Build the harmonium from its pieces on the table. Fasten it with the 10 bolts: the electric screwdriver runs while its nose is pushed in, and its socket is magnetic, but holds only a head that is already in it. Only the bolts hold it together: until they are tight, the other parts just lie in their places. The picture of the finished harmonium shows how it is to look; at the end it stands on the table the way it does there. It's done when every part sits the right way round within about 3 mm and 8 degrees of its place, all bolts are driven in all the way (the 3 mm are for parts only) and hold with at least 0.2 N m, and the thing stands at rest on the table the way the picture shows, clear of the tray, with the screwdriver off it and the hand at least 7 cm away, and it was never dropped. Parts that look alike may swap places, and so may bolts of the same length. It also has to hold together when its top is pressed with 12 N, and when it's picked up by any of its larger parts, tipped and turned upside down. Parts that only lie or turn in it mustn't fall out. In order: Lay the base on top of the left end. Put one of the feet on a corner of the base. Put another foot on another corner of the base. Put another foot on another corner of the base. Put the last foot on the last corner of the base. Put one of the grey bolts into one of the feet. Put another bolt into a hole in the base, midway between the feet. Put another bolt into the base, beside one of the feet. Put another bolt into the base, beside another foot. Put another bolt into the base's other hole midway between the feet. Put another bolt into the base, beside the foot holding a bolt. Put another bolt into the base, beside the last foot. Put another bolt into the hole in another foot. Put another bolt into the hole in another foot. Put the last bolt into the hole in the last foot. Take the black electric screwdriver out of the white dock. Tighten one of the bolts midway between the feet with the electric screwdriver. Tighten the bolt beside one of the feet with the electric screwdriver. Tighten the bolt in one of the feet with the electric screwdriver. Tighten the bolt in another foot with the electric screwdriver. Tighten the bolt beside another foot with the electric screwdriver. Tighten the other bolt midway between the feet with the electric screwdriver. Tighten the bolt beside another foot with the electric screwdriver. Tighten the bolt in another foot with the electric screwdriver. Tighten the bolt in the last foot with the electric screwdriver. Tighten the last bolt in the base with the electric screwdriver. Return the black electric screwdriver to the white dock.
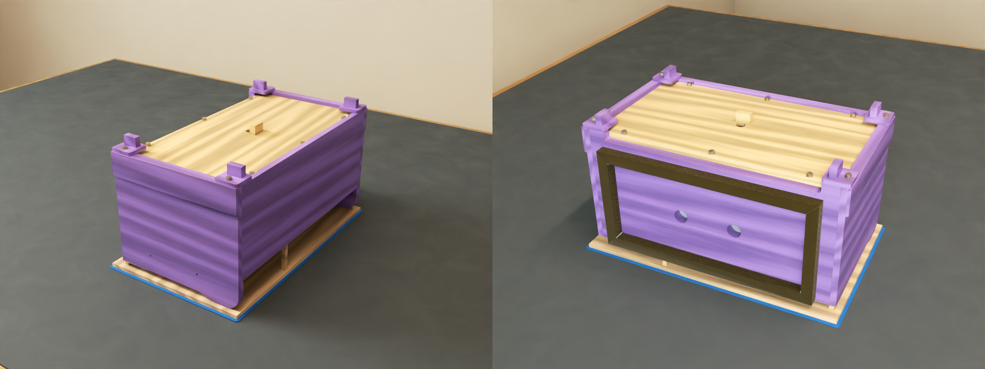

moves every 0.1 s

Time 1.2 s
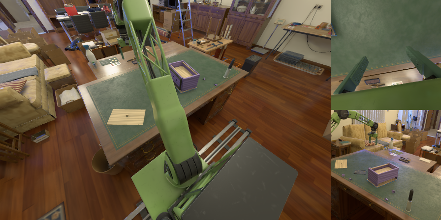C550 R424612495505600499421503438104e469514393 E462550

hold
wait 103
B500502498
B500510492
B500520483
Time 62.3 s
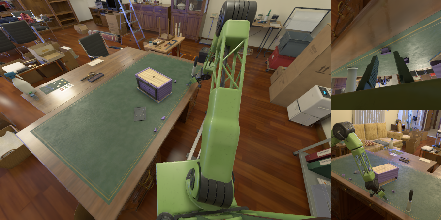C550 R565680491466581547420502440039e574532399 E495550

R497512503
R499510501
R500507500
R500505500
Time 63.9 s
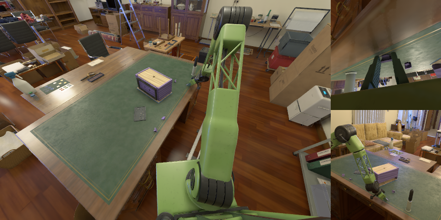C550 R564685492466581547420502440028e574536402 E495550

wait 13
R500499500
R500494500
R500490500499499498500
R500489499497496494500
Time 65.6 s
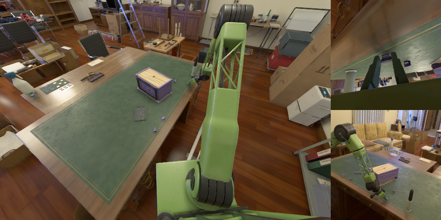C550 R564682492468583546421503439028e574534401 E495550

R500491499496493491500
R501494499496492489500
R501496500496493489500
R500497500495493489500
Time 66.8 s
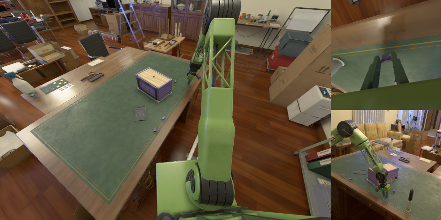C550 R563677492502598522455521413028e559530399 E495550

R501499500494490485500
R501499500493489483500
R501499500493488482500
R502499500492486479500
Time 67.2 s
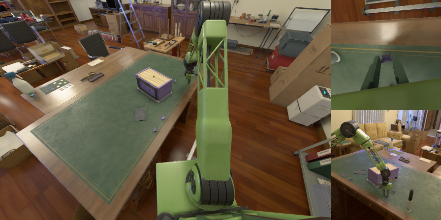C550 R563677492523596515476521405028e551532401 E495550

R501499500491484477500
R501500501490484475500
R501501501491484475500
R500503501492485478500
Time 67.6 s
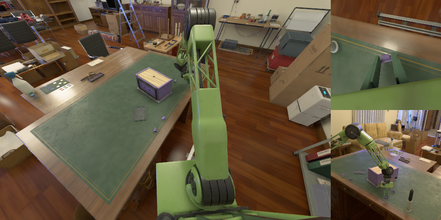C550 R562678493552584512505511401028e539537405 E495550

R500505500493488482500
R500507500495492488500
R499509500497496494500
R498508499
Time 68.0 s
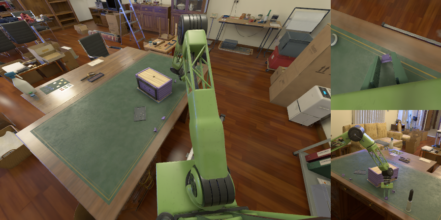C550 R561682493563576513516503401028e533543408 E495550

R496507499
R494506498
R493508498500500500500
R494510498
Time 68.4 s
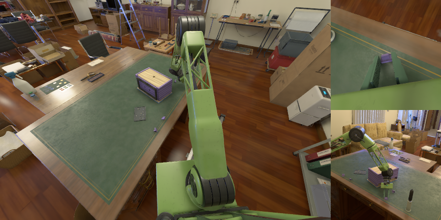C550 R559684492564576514517504401028e531545409 E495550

R495510499
R497510499
R498509499
hold
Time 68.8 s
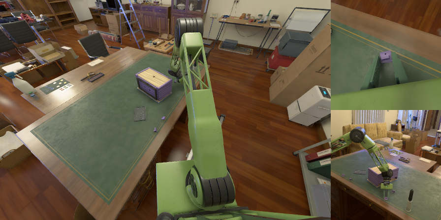C550 R557686492564576514517504401028e529546410 E495550

hold
hold
hold
hold
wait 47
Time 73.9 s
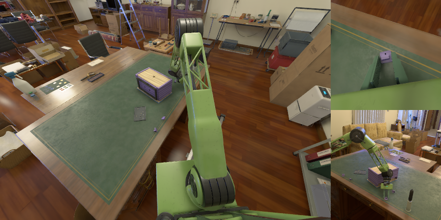C550 R557687492564576514516504401028e529547410 E495550

hold
R500500500
R500499500500500501515
R500499500500500500507
hold
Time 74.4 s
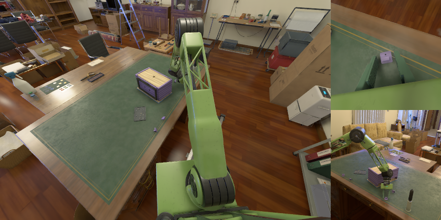C550 R557686492563576514516504401042e529546410 E495550

hold
hold
R500495500
R500489500500500501500
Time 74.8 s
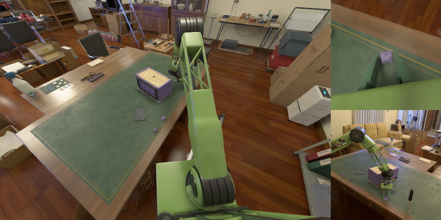C550 R557685492563576513516504401035e529546410 E495550

R500485499500500502500
R500486499499500504500
R499488500498500509500
R499491500498500514500
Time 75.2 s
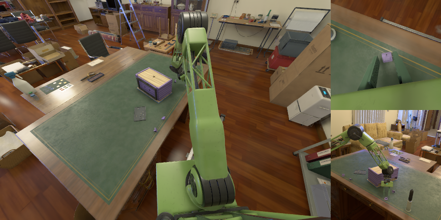C550 R557679492556582512516503401035e532541407 E495550

R499495500498500517500
R498496500497500518491
R497497500497500519500
R498499500498501519500
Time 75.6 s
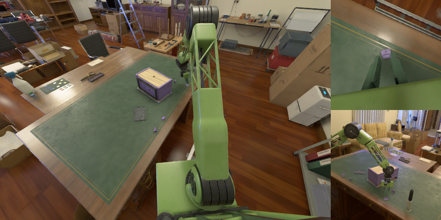C550 R556677491532594508515503401026e541535404 E495550

R498499500498501518500
R498500501497500517500
R498500501498500515500
R499501500499500512500
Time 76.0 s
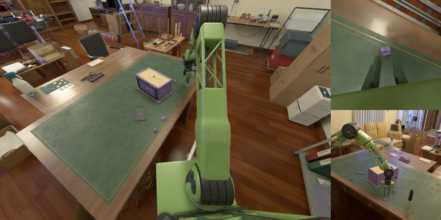C550 R555677492510599505514503401026e550535404 E495550

R498501500499500508500
R499501500499500505500
R499502500499500504500
hold
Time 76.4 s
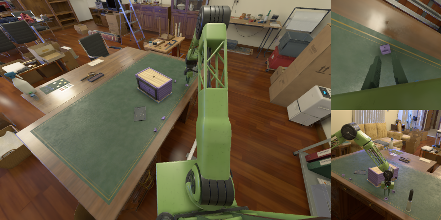C550 R555677492503600503513503401026e553535404 E495550

R500502500
hold
hold
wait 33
R500503500
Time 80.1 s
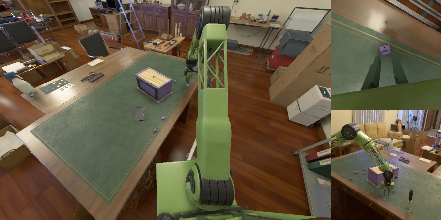C550 R555678492503600503513503401026e553536404 E495550

R500509500
R500514500500501500500
R499516500500502500500
R499515500
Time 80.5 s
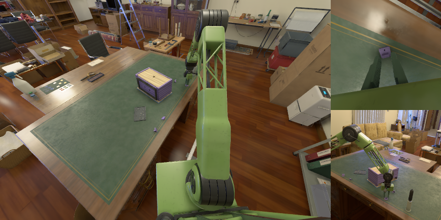C550 R555684492503600503512503401026e553539406 E495550

R500512500
R501508500
R500505500
R500503501
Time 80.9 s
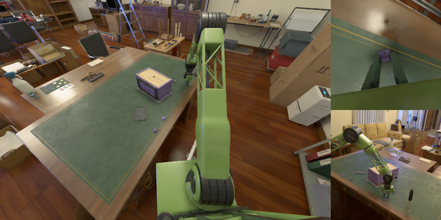C550 R555687492503600503512503401026e553541408 E495550

hold
R500501500
R500501499500500500474
R500500500
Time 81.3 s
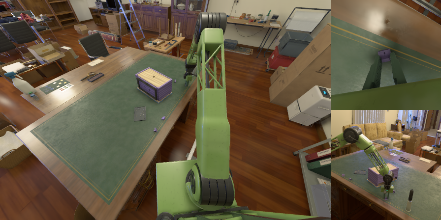C550 R555687492503600503512503401018e553541408 E495550

hold
hold
hold
hold
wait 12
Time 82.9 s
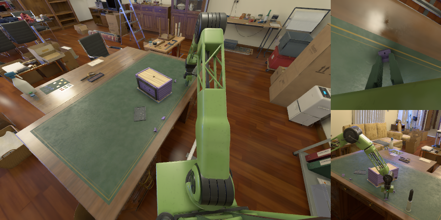C550 R555687492503600503512503401017e553541408 E495550

R500497500
R500493500
R499486499
R499481499
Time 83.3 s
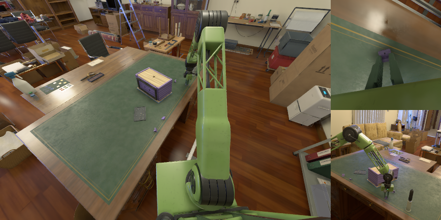C550 R555683491503600503512503401017e553539407 E495550

R497473498500501500500
R495464497500503500500
R489457493500506500500
R484454489500509500500
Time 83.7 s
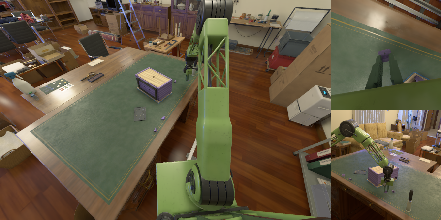C550 R551667489503600504505503400017e552530400 E495550

R477457486500512500500
R472460483499515501500
R468465481499516501500
R467470480500517500500
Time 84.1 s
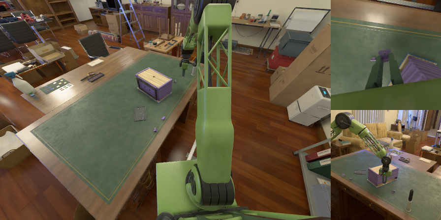C550 R540650482503600503483503402017e545517389 E495550

R466475480500518500500
R466480479499518500500
R467484479499518500500
R467487479500518500500
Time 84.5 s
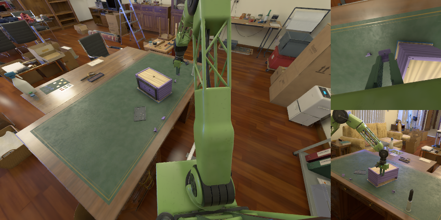C550 R527642473505600502457504410017e537508380 E495550

R466491479500518501500
R467496480500517501500
R471502483499515500500
R478507486499512500500
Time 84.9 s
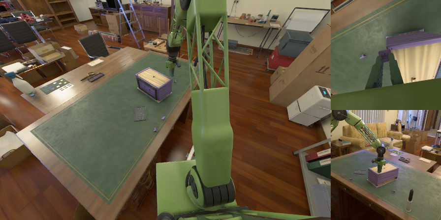C550 R514641465505600500436504423017e529504374 E495550

R486510491500508500500
R493510495
R497509499500501500500
R500507500
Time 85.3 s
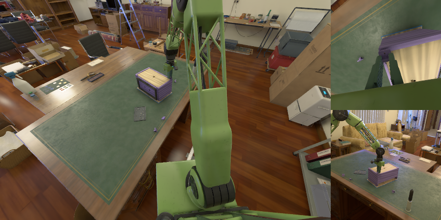C550 R512645462505600500432504427017e527505374 E495550

R500503500
R500501500
hold
hold
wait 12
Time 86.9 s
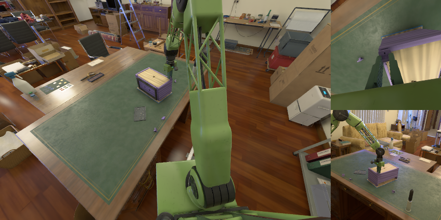C550 R512646463505600500432504427017e526505375 E495550

R500502500
R500504500
R500504500
R500503500
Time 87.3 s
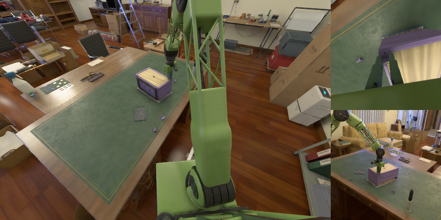C550 R512647463505600500432504427017e526506375 E495550

R500502500
R500502500
R500502500
hold
R500503500
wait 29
R500501500
R500500500
hold
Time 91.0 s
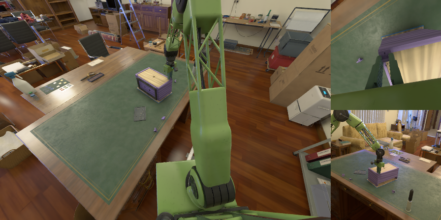C550 R512648463505600500432504427017e526506376 E495550

R500500500500500500514
R500500500500500500506
hold
hold
